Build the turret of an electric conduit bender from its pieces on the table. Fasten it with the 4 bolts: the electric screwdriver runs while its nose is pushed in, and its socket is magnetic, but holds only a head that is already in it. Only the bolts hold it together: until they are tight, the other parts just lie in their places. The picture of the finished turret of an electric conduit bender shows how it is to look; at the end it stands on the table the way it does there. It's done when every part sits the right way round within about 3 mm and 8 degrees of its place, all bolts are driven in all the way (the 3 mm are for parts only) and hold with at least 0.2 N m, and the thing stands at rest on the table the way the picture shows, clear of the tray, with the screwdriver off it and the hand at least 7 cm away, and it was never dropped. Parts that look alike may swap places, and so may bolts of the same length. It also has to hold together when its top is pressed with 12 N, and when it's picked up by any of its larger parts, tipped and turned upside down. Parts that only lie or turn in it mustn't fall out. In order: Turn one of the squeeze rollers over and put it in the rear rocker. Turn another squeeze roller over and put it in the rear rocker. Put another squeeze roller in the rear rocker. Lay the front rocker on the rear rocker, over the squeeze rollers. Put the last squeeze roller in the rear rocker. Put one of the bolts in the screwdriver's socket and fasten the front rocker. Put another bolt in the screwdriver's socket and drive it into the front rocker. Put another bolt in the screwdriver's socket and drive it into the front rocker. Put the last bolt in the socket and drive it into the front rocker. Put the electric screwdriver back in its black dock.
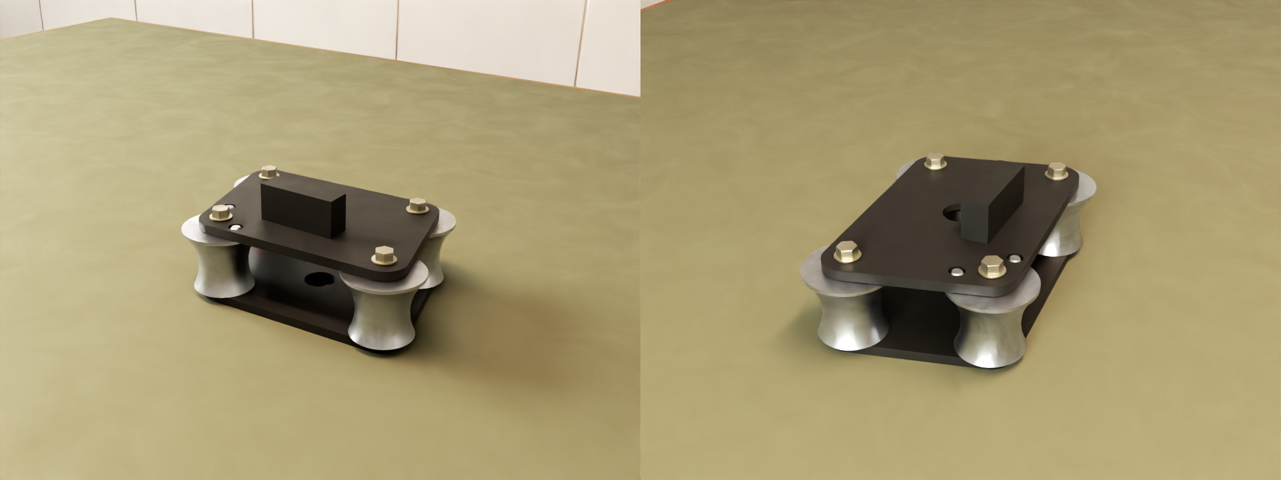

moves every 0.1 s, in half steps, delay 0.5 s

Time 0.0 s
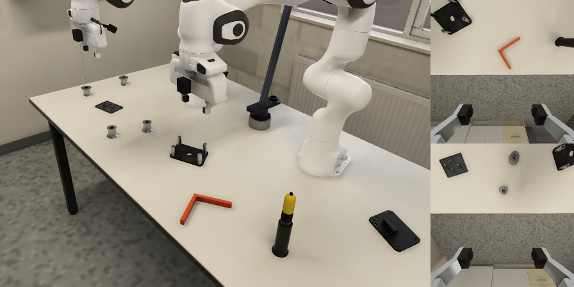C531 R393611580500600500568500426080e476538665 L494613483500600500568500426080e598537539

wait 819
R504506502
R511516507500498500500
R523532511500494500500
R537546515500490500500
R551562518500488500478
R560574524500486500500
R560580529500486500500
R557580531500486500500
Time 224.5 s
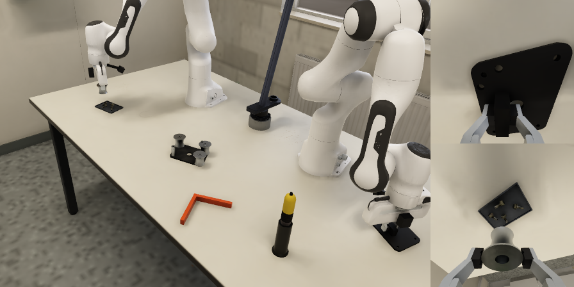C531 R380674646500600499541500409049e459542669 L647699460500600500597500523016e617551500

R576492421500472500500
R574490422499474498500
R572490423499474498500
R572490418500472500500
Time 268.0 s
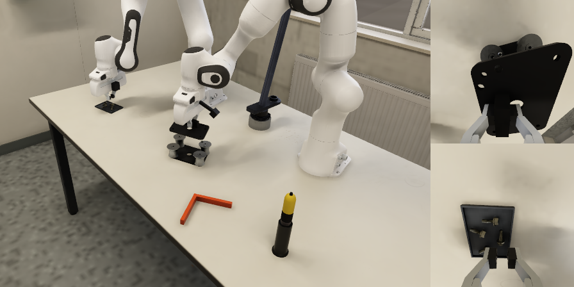C531 R383693655501600500552500586014e444550671 L487671559499600500454500411016e575545545

R498512501 L500520500
R500508500 L501512502
L500506500
R500502500 L500502500
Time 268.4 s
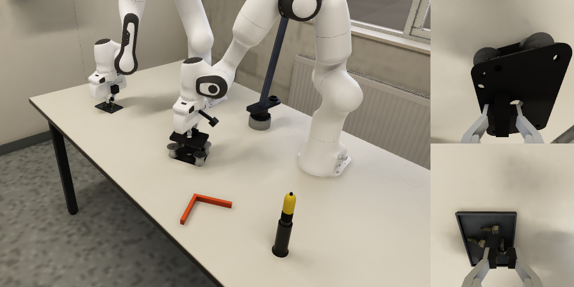C531 R382697655501600500554499584014e440552670 L487682559500600499454499411016e566549544

R500500500500502500486
R500500500
hold
hold
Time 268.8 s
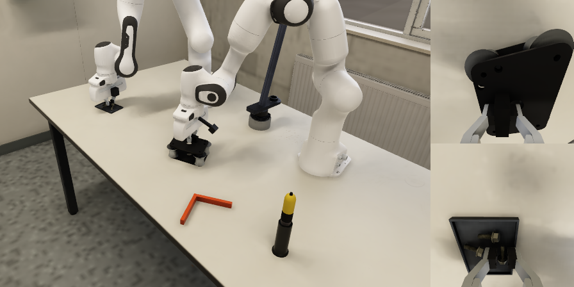C531 R382699655501600500554500584014e439554670 L487687559500600499454499411016e563551544

hold
hold
hold
hold
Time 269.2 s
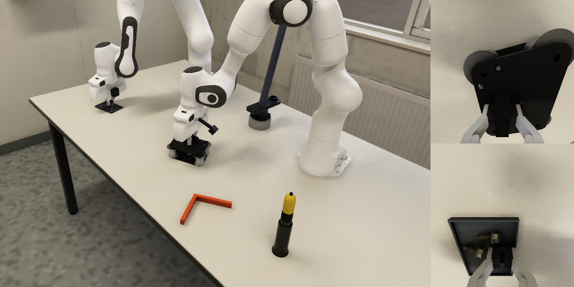C531 R382700655501600500555500584005e439554670 L487688559500600499454499411016e563552544

hold
Re496502524
hold
hold
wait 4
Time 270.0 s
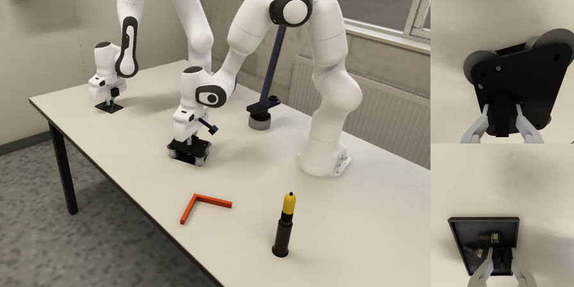C531 R382700655501600501555499583004e438554673 L487688559500600499454499411016e563552544

hold
hold
hold
hold
